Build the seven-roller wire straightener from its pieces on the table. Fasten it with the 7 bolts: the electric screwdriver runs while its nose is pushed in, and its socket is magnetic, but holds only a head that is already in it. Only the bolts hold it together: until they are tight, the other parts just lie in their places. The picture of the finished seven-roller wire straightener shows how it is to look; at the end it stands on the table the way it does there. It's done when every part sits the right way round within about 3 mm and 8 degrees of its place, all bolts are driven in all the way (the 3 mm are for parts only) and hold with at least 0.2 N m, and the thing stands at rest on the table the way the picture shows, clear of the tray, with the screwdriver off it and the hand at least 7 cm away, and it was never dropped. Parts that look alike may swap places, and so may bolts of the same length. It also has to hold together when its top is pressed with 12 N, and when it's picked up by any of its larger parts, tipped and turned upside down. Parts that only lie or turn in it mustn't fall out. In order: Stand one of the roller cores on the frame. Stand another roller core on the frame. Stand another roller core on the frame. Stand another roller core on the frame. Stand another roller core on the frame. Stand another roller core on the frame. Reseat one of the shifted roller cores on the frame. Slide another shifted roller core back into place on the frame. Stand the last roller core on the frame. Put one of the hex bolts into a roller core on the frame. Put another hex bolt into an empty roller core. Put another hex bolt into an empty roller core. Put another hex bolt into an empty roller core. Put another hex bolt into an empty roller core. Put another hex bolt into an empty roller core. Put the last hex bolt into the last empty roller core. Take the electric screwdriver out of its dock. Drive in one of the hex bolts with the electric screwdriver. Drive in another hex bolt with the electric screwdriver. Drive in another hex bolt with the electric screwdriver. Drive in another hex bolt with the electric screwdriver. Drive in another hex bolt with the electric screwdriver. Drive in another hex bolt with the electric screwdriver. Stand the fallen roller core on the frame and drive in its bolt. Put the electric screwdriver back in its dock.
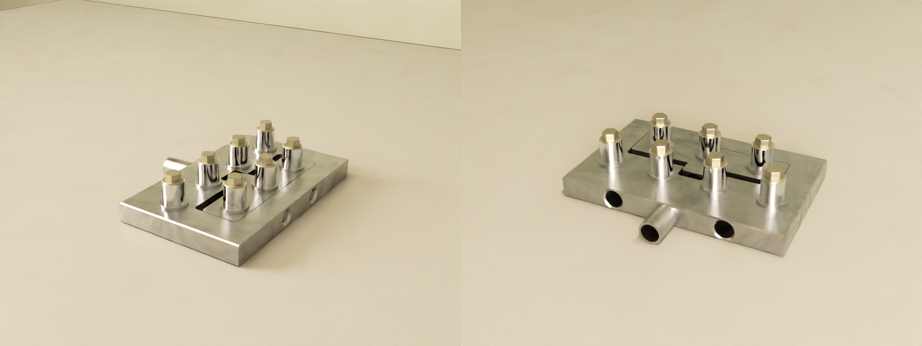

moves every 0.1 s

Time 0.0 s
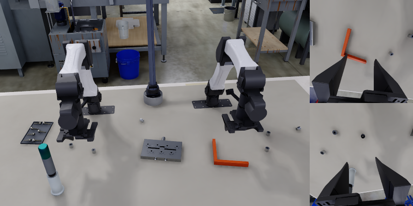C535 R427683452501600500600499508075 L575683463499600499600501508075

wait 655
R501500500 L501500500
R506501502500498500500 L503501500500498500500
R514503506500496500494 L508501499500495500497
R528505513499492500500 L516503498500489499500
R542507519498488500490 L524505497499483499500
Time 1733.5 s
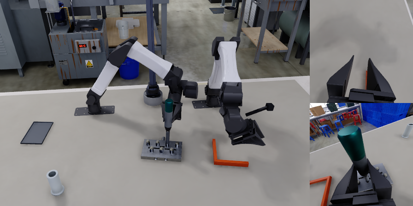C535 R508674461476539411403487521030 L600687450560578485479497402040

hold
hold
hold
hold
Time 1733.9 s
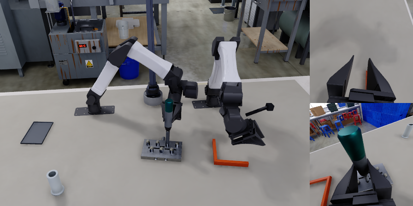C535 R508674461476539411403487521030 L600687450560578485479497402040

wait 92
R502524503
R502521503510499499500
R502517502508499499500
R501513502506499499500
R501508501504500499500
R501504500502500499500
R501500500501500499500
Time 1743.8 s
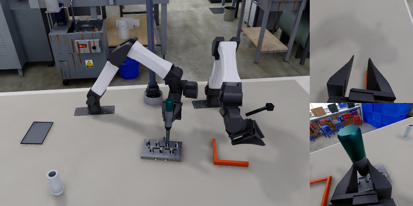C535 R509673461476538411403487520030 L600687450560578485479497402040

R500497499499501499500
R500493499498501499500
R499489499497501499500
R499484499
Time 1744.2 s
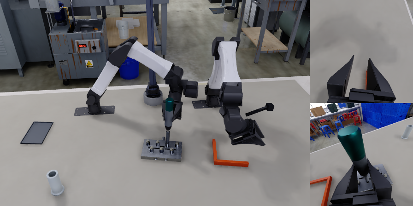C535 R509672461476538410403488521030 L600687450560578485479497402040

R499479499496501499500
R498474499
R498471499
R497471499
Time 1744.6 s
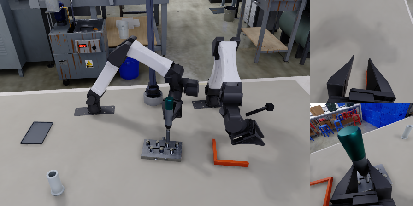C535 R509669460477539411403489521030 L600687450560578485479497402040

R496473497
R493474495495502501500
R487475486495505501500
R477476475495508502500
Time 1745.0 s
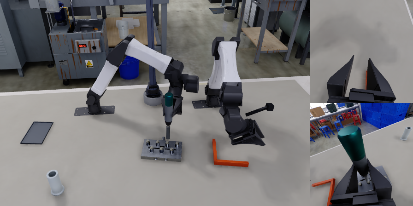C535 R508664459476539411403490522030 L600687450560578485479497402040

R466478463495512502500
R456479455495515502500
R451479452495517502500
R446479451495518503500
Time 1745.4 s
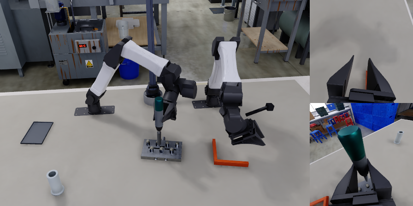C535 R497662447464539415407490535030 L600687450560578485479497402040

R442480452496518503500
R440482454496518504500
R439483457497517504500
R439482460497517504500
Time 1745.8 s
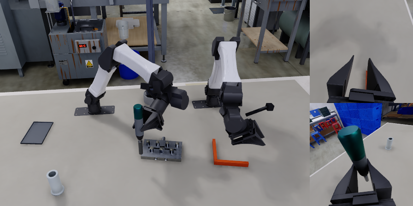C535 R479659432448538424416490553030 L600687450560578485479497402040

R437483463497517504500
R435483466497517504500
R433485470498517504500
R432485472498517504500
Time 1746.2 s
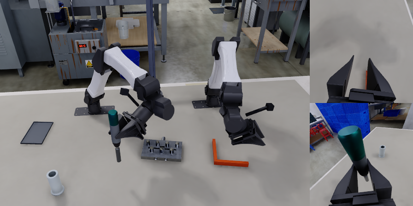C535 R459656422434538435427491568030 L600687450560578485479497402040

R432485475498517504500
R431486478498517505500
R430486482499517505500
R428485486499517505500
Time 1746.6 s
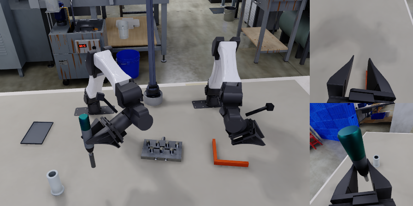C535 R437654414423537448441491580030 L600687450560578485479497402040

R428485489499517504500
R428485493499517504500
R433489496500515504500
R441492499500513504500
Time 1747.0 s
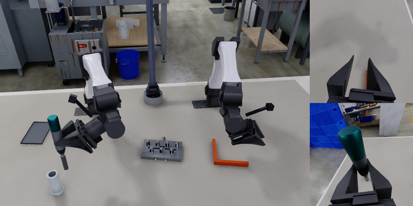C535 R415651412415537462456491590030 L600687450560578485479497402040

R456497500500510504500
R472499500
R486500499499504504500
R494499499
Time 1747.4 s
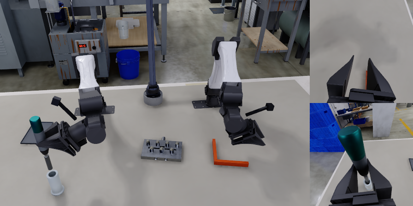C535 R404652412412537470464489593030 L600687450560578485479497402040

R498497498498501503500
R499494499
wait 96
R499493500
R500495500
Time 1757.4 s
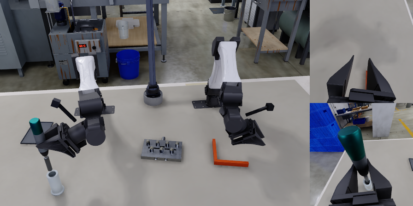C535 R403653412412537471465488593030 L600687450560578485479497402040

R501497500497502503500
R501500500
R501504501497503502500
R501508502498503502500
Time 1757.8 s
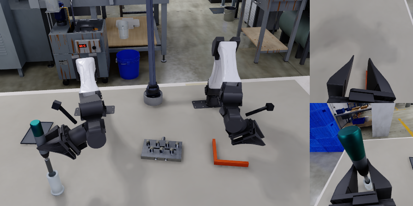C535 R404656412412537472466489593030 L600687450560578485479497402040

R501513502
R501520501
R500526499
R501530497
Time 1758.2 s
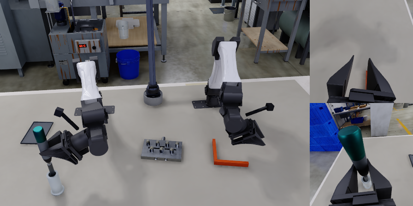C535 R404663412411538474467486593030 L600687450560578485479497402040

R501528495
R501522496
R500514497
R500508497
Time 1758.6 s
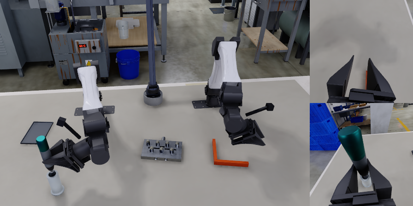C535 R404671412411538474467486593030 L600687450560578485479497402040

R500503498
hold
R500497498496501502500
hold
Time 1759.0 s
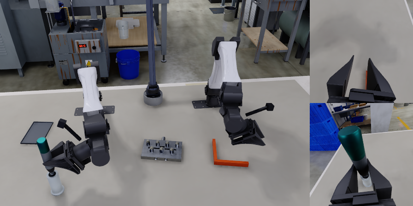C535 R404673412411538474467488594030 L600687450560578485479497402040

hold
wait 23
R500495500
R500496499
R500498499
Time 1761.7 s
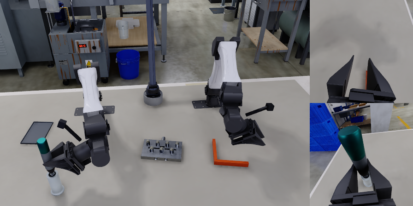C535 R404673412411538474467489594030 L600687450560578485479497402040

R500500499
R500501499
R500502499
R500502499
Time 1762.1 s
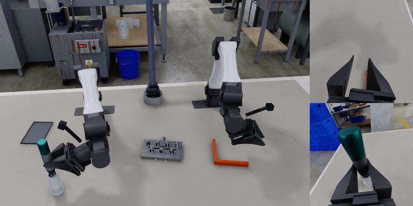C535 R404675412411538474467488594030 L600687450560578485479497402040

R500502499
R500502499
R500503499
R500502499
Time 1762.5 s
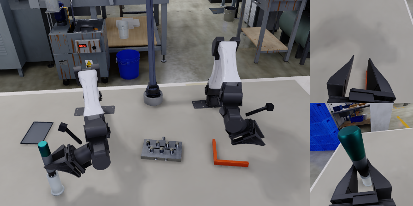C535 R404676412411538474467488594030 L600687450560578485479497402040

R500501499
R500499499
hold
hold
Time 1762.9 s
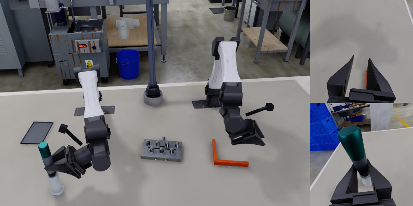C535 R404678412411538474467488594030 L600687450560578485479497402040

R500497499
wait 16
R500497499
R500498499
R500499499
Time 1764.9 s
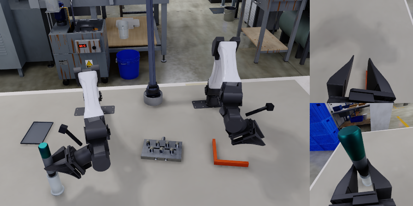C535 R404678412411537474468488594030 L600687450560578485479497402040

R500501499
R501503499498500501500
R501505499499500500500
R502506499499500499500
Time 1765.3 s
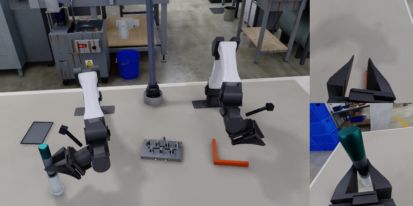C535 R404679412411537474468488594030 L600687450560578485479497402040

R502507499499500498500
hold
R502506499
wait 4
R502506499499500498528
hold
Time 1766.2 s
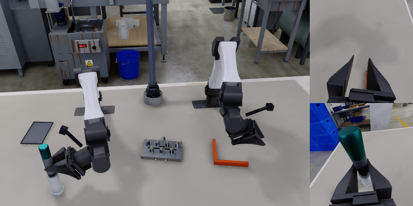C535 R404680412411537474468488594037 L600687450560578485479497402040

hold
R501505499500500498500
hold
R504504500
R508502502
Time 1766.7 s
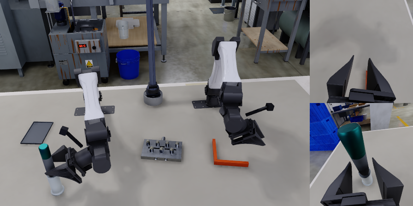C535 R404680412411538474468488594058 L600687450560578485479497402040

R517500505
R525499509
R531499512
R534498516
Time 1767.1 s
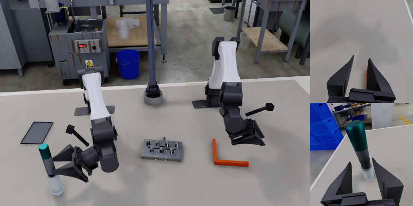C535 R411679412412538472466490594058 L600687450560578485479497402040

R529498517
R522499516
R513500514
hold
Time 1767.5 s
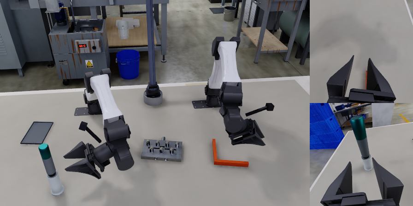C535 R420678414412538472466490593058 L600687450560578485479497402040

hold
hold
hold
hold
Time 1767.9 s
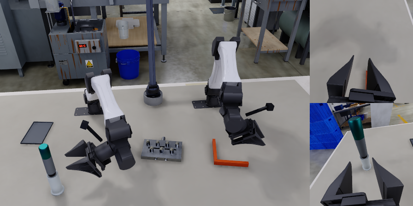C535 R420678416411538473467489594058 L600687450560578485479497402040

hold
hold
hold
hold
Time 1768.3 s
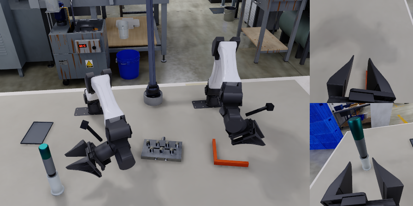C535 R420678416411538473467489594058 L600687450560578485479497402040

hold
hold
hold
hold
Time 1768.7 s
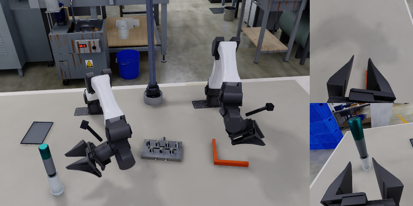C535 R420678416411538473467489594058 L600687450560578485479497402040

done
